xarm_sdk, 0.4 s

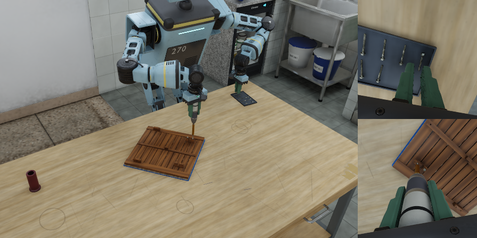R 506 -228 194, 1 0 -100, 1 -100 0, 31. L 253 299 31, 0 0 -100, -100 7 0, 12. Base. Camera 1628 -1096 1143, -67 47 -57, 56 83 3
right.set_servo_cartesian([505.5, -227.8, 194.4, 180.0, -0.4, 0.8])
right.set_gripper_position(242)
left.set_servo_cartesian([252.6, 298.9, 30.6, -179.9, 0.1, -94.0])
left.set_gripper_position(91)
base.move(0.0, 0.0, 0.0)

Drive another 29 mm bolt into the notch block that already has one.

right.set_servo_cartesian([506.0, -227.6, 192.2, 180.0, -0.4, 0.9])
right.set_gripper_position(11)
left.set_servo_cartesian([252.5, 299.0, 30.6, -179.9, 0.1, -94.0])
base.move(0.1, -0.1, 0.0)
